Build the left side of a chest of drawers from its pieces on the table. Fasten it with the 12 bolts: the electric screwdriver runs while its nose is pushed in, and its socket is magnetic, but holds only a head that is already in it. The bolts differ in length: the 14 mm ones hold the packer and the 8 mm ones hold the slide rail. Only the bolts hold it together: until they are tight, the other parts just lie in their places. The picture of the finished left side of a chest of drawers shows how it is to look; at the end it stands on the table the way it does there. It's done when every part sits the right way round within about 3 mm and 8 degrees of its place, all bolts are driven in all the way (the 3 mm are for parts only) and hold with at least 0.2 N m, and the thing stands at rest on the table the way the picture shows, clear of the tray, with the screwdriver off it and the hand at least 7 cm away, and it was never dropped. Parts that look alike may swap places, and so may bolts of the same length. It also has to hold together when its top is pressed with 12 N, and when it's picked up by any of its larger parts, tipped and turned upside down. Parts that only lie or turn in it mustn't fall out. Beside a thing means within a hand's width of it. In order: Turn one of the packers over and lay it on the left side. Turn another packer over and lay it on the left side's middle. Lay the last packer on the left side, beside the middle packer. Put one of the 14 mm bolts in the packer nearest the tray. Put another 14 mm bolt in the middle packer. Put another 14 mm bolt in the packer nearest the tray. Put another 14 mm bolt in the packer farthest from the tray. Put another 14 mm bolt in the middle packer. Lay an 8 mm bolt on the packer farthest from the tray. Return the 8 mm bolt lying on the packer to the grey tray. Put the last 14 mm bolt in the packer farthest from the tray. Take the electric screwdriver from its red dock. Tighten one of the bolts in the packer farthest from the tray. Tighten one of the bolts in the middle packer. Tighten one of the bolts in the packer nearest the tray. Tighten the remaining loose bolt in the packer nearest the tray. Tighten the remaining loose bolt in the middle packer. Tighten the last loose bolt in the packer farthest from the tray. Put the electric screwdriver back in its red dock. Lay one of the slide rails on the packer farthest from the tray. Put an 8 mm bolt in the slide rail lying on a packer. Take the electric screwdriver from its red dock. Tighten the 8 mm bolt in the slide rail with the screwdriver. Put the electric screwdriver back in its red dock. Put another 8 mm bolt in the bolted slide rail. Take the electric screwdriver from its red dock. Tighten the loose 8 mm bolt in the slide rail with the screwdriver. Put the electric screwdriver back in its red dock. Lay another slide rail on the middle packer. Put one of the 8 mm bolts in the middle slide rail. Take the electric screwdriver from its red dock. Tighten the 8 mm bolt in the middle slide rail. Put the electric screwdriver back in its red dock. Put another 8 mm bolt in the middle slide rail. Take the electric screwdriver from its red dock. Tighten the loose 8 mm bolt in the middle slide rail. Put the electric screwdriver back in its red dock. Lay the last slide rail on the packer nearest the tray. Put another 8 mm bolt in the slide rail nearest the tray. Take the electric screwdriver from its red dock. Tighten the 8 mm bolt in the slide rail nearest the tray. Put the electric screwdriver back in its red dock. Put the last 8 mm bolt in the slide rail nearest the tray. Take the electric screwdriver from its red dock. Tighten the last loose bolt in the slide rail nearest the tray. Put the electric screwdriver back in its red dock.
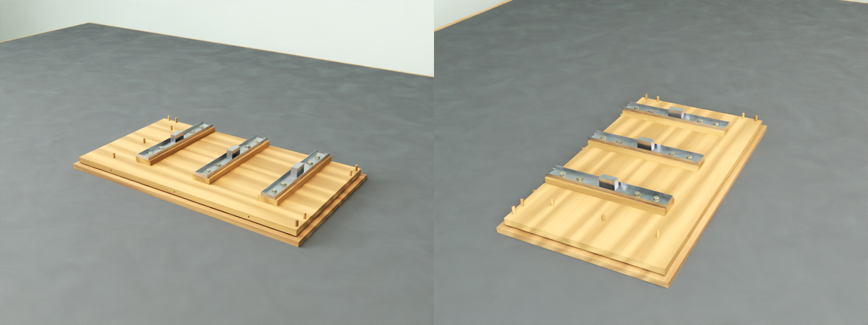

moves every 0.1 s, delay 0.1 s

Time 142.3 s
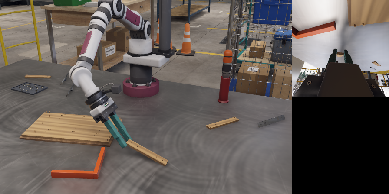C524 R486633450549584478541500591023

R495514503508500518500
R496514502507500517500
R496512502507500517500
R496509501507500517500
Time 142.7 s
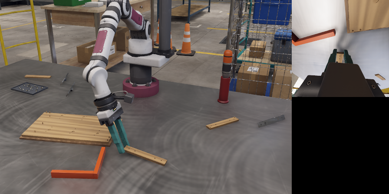C524 R483638451526596488541501591023

R497505500505500511500
R499502500502500504500
R500501501500500501500
hold
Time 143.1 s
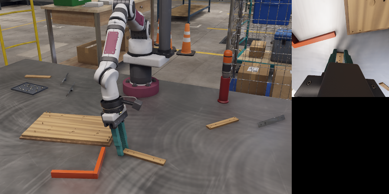C524 R483640451515598492540501591023

R500500500
hold
hold
hold
R500500500500500500515
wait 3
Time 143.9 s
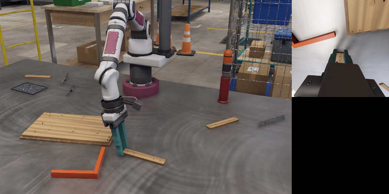C524 R483640451515598492540501591037

hold
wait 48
R500496500
R500489501
R504482499501500501500
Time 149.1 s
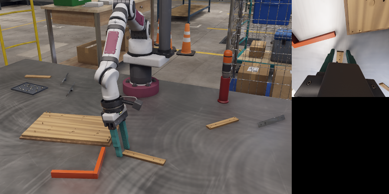C524 R483638451516598492541501591038

R512477495502500503500
R522478491503500507505
R531485486505499510500
R532496485505500510500
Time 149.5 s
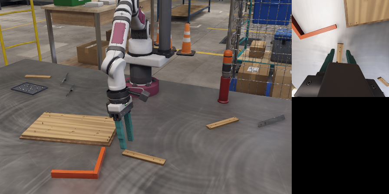C524 R491629447506600497540501592043

R525508488503500506497
R515514492501500503500
R506513496
R502509499
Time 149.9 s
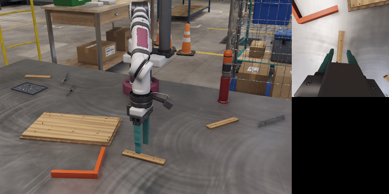C524 R499633444499600500540500591040

R500506500
R499503500
hold
hold
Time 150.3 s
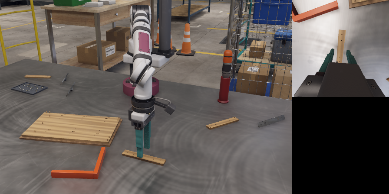C524 R499635444500600500540500592040

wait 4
R500501500
hold
hold
hold
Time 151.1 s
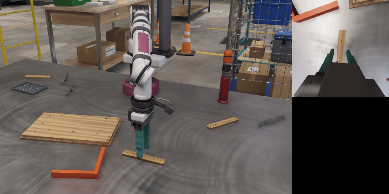C524 R499635444500600500540501592040

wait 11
R500501500
R500503499
R500506500
R501508500
R501508500
